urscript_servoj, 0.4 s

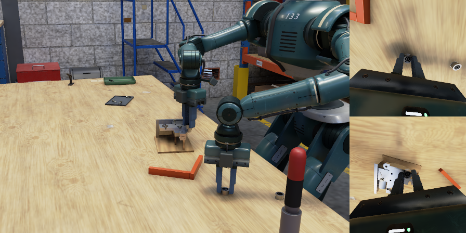R joints 72 7 -81 81 -109 93 -127, 459 29 844, 0 0 -100, -32 95 0, 22. L joints 72 58 -91 85 -99 73 -91, 483 358 777, 0 0 -100, -86 50 0, 21. Torso joints 360. Base. Camera 911 1180 1267, -31 -90 -31, -95 33 1
servoj([1.2549, 0.1290, -1.4195, 1.4125, -1.9028, 1.6274, -2.2173]) # right
rq_move(205) # right
servoj([1.2504, 1.0051, -1.5912, 1.4898, -1.7259, 1.2696, -1.5863]) # left
rq_move(207) # left
set_torso([0.360])
set_base([0.000, 0.000, 0.0000])

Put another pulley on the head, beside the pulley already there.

servoj([1.2579, 0.1294, -1.4176, 1.4144, -1.9002, 1.6306, -2.2163]) # right
rq_move(172) # right
servoj([1.2554, 1.0067, -1.5892, 1.4940, -1.7243, 1.2762, -1.5847]) # left
rq_move(255) # left
set_base([0.000, 0.000, 0.0001])
